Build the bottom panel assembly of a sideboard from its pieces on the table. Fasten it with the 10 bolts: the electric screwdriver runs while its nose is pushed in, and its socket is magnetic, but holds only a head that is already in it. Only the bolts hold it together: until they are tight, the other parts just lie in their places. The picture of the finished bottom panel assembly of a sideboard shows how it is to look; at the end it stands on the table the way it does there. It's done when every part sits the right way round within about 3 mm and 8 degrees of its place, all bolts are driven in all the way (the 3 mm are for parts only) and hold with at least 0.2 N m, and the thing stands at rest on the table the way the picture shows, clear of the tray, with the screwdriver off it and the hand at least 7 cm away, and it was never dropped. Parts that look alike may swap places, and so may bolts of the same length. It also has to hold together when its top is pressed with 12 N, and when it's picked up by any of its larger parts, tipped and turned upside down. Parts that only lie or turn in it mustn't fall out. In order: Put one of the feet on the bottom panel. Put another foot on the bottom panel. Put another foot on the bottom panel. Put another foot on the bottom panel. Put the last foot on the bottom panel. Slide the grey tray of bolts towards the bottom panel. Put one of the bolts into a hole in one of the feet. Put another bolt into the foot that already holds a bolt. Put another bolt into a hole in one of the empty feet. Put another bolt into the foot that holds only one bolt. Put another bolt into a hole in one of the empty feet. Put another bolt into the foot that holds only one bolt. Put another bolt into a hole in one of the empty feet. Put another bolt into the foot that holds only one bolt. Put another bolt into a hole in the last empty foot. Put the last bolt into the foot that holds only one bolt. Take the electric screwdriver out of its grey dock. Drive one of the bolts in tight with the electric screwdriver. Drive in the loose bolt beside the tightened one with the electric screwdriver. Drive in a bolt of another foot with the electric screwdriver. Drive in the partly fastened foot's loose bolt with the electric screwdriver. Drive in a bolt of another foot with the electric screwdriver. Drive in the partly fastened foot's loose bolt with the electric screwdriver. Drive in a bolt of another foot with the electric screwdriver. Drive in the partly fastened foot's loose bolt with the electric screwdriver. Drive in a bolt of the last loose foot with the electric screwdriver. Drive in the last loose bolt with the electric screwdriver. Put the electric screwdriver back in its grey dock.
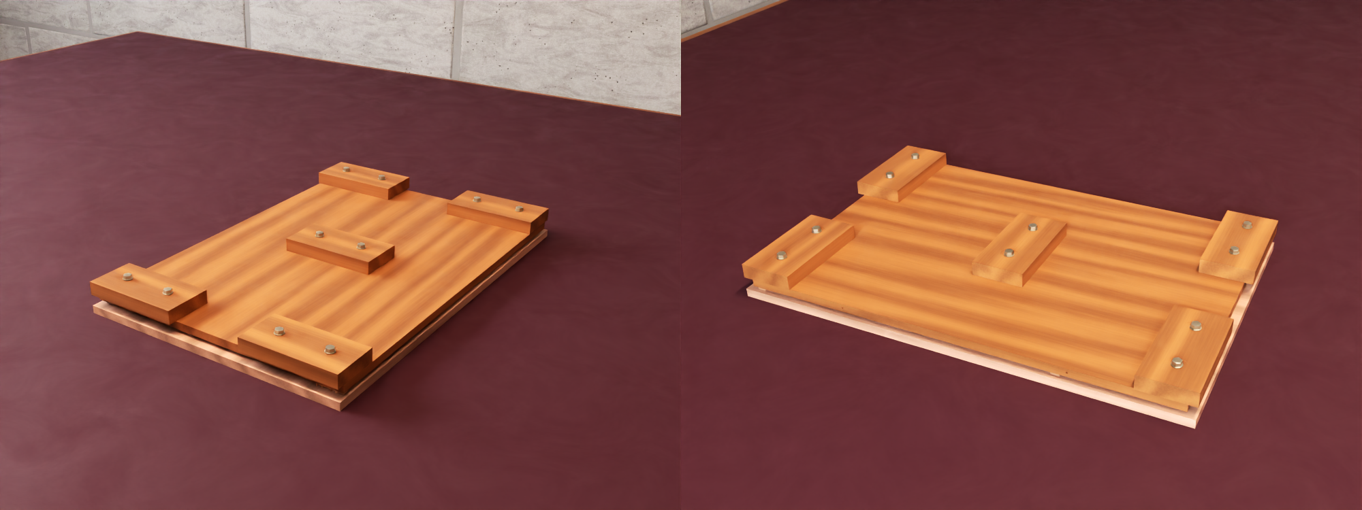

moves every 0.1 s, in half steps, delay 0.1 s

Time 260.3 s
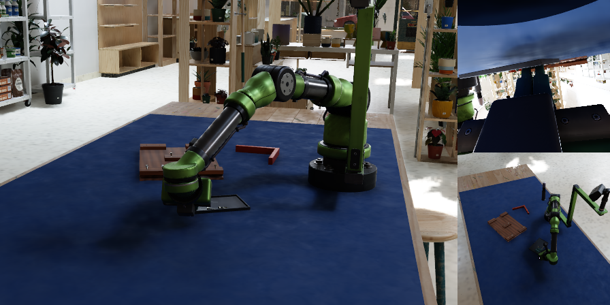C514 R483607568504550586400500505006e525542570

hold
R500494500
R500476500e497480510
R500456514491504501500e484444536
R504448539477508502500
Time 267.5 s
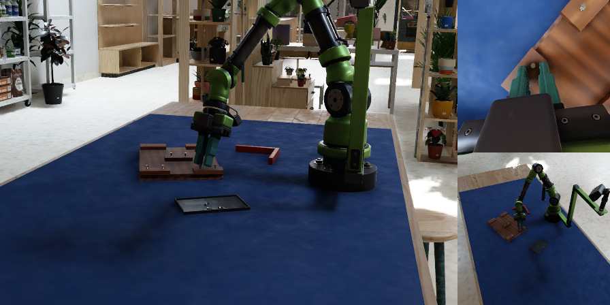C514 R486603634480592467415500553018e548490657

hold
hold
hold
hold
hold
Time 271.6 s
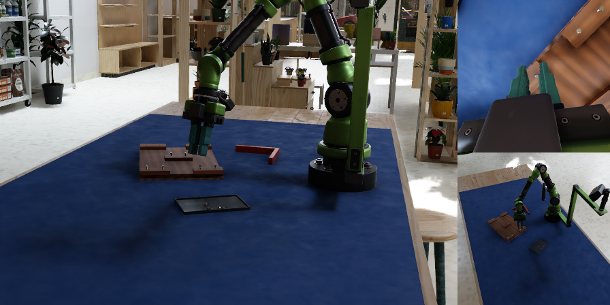C514 R481593624490598482413500549032e545487644

R468488417540494476500
R470494413543492477500
R479498409545492477500
R490500407547492476500
R501504406547490476500
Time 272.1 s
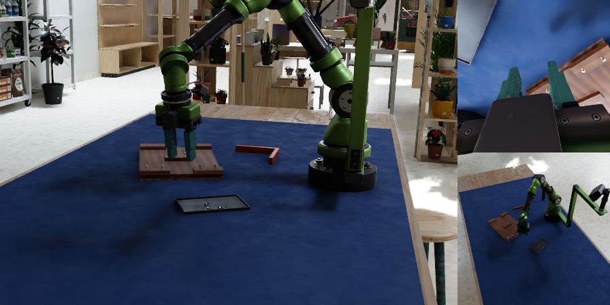C514 R475591600512596524410500544040e525498622

R513506405549490475500
R525510408551490476500
R536516413554490476500
R543522423553490477500
R543524437548490481500
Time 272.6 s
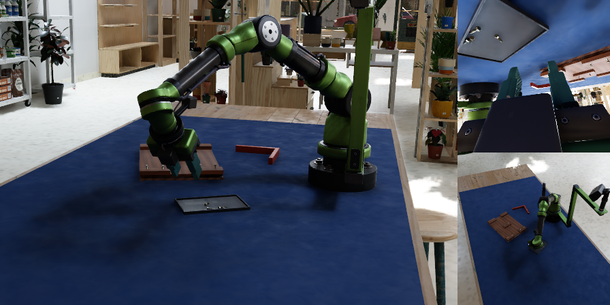C514 R483595575526568568406500535040e518524586

R541524451540492484500
R527530466525496490500
R513534483511498495500
R504520495
hold
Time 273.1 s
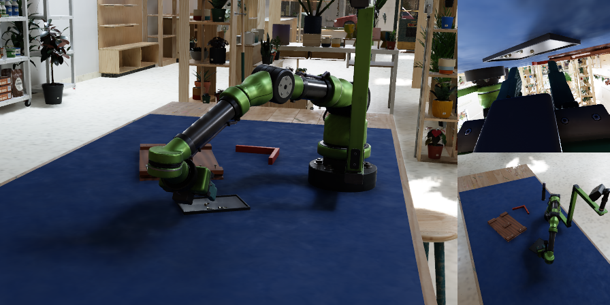C514 R489602568527550582405500531040e524543571

R500500500
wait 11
R500500500500500500471
hold
hold
hold
hold
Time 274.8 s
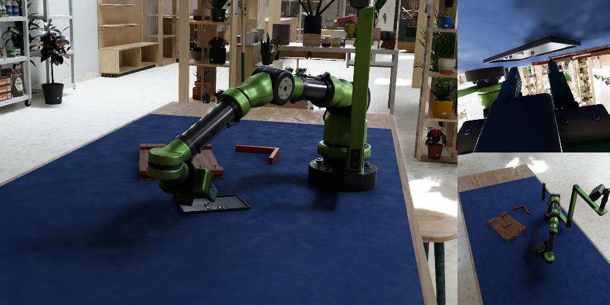C514 R489602568527550582405500531028e524543571

hold
R502502503
R506506518500504500500
R509512530500506500500
R510518532500506500500
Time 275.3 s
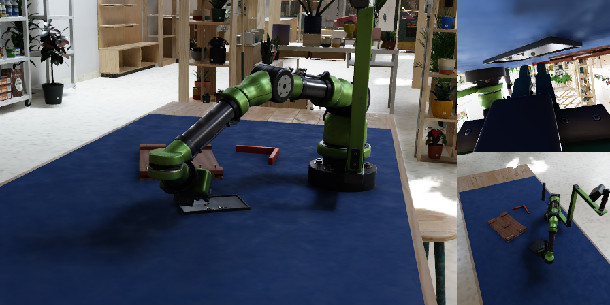C514 R489603569528550582405500532011e523541573

R509520526500504500500
R505516514
R502512503500500500489
R500508500
hold
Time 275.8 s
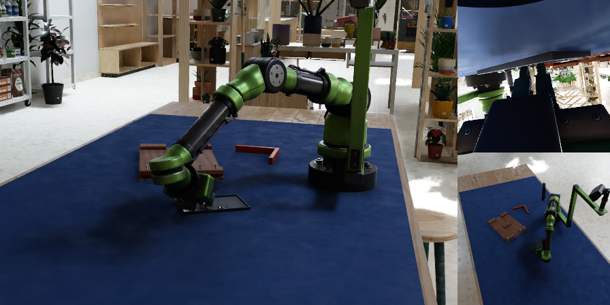C514 R491607575530550581406500535011e520539577

hold
hold
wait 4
Re525502473
hold
R502502499500500500500
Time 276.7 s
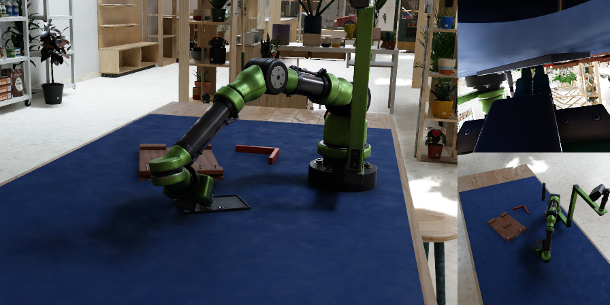C514 R491607575530550581406500535006e523539573

hold
R500500500
R501486502
R501468504498502501500e494472516
R492454520492512503500
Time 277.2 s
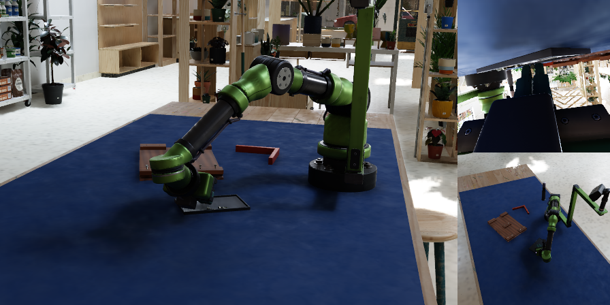C514 R491604575531551581407500536006e523536575

R484450543485524506500
R482458564478532511500
R481470577476538515500
R478476582477542519500
R475478582478542521500
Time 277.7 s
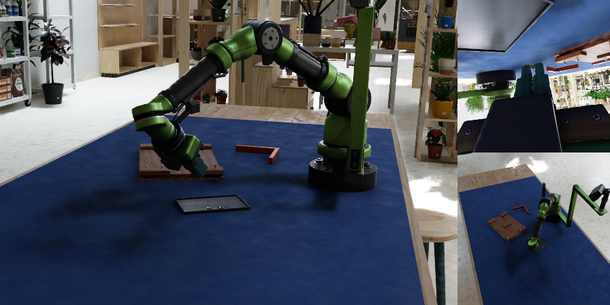C514 R486594593545569556422500563006e517516596

R471480583479542522500
R467482585480542524500
R466482586481542526500
R463482586483542527500
R461486587487542529500
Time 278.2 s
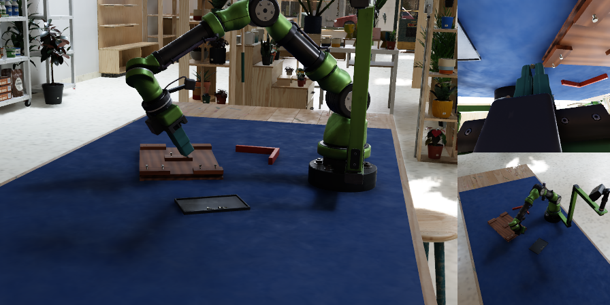C514 R476588616543588522454500589006e519504618

R462490588489542530500
R464492590492542530500
R466492593494542533500
R464496594497542534500
R463500596499542533500
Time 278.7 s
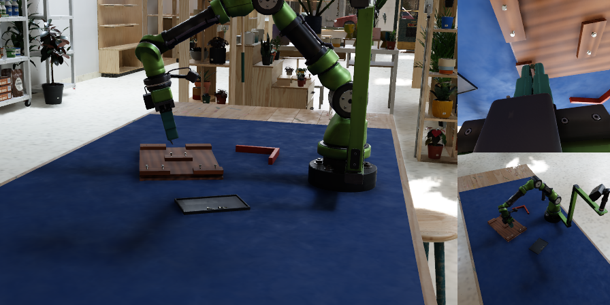C514 R465586642519598501493500600006e524498632

R463504596502542533500
R465506596506544533500
R467506598508542531500
R465508599509542530500
R463512600514542530500
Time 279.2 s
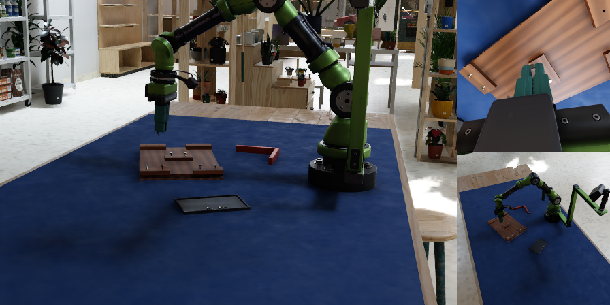C514 R455588666492600502530500595006e526497639

R463516600515542528500
R465516596517542527500
R468516587517538524500
R477522558514524517500
R487528527507512507500
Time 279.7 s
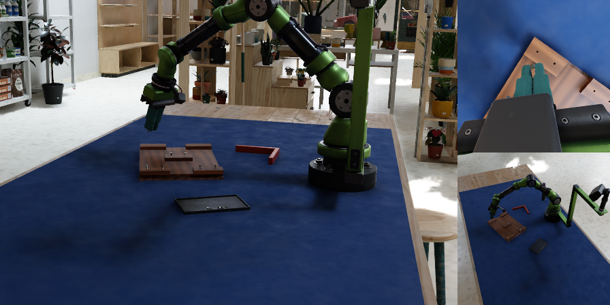C514 R445593692471593524565500576006e521503643

R493522507
R498508501501500502500
hold
hold
hold
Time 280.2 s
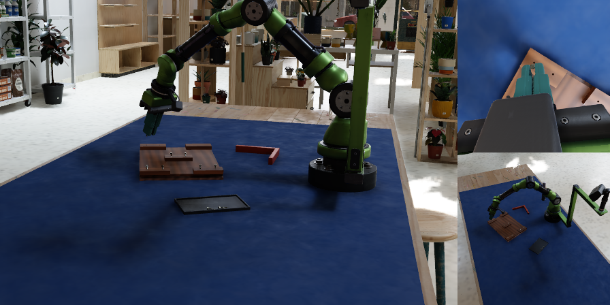C514 R445595693470592526566500575006e520504643

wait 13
R500508500
R498522501
R498528501
R499524498
R500520500
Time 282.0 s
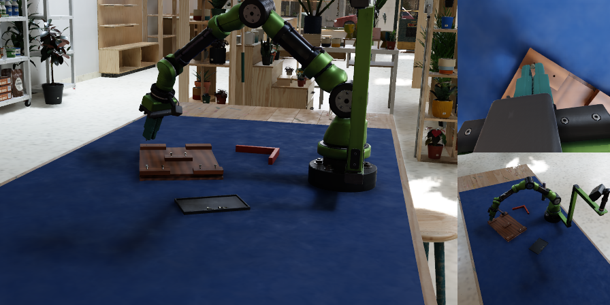C514 R444600693470592526566500575006e518507644

R500516500
R500510500
hold
hold
hold
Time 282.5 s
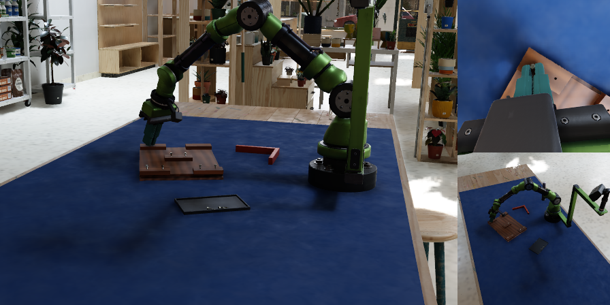C514 R444603693470592526566500575006e517508644

hold
R500500500500500500515
R500500500500500500512
hold
hold
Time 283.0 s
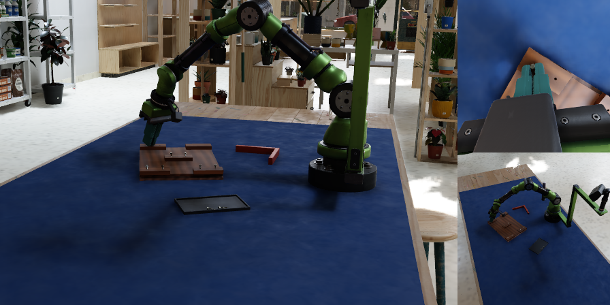C514 R444603693470592526566500575006e517508644

hold
hold
hold
hold
hold
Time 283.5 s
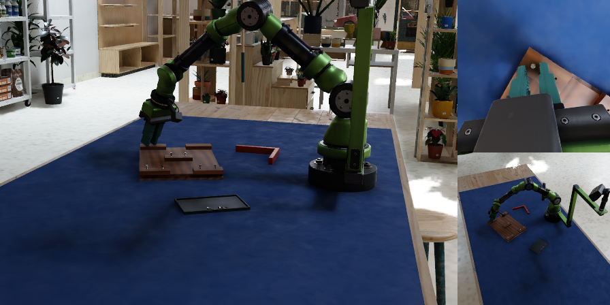C514 R444603693470592526566500575018e517508644

hold
hold
hold
hold
hold
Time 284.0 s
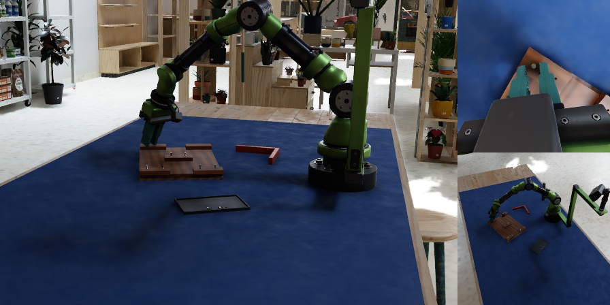C514 R444603693470592526566500575018e517508644

hold
hold
hold
hold
hold
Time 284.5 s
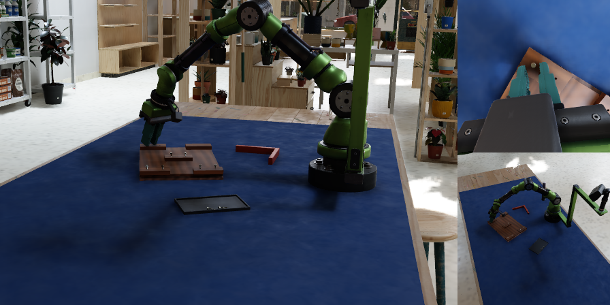C514 R444603693470592526566500575018e517508644

hold
hold
hold
hold
hold
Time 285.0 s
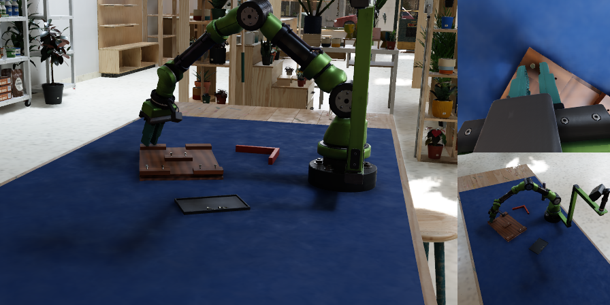C514 R444603693470592526566500575018e517508644

hold
hold
hold
hold
hold
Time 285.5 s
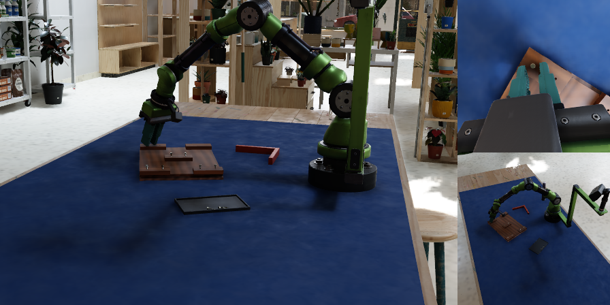C514 R444603693470592526566500575018e517508644

hold
R500490500
R502472499
R508460480499498498512
R519456447497492495500
